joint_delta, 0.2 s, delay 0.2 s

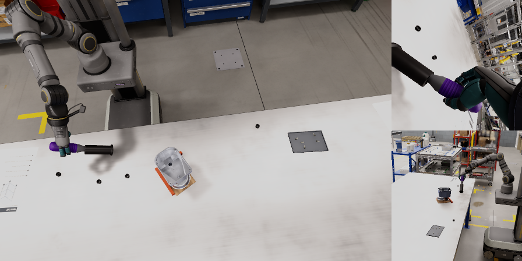R joints 40 28 52 100 -68 38 38, 577 -26 123, 3 -34 -94, 100 8 0, 27, tips 12 19 104, 18 59 106, 4 58 105. Torso joints 432. Base. Camera 955 458 870, -46 2 -89, 12 99 -4

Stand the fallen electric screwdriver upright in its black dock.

R384487472480427618544485t506526492i499481494m500491497
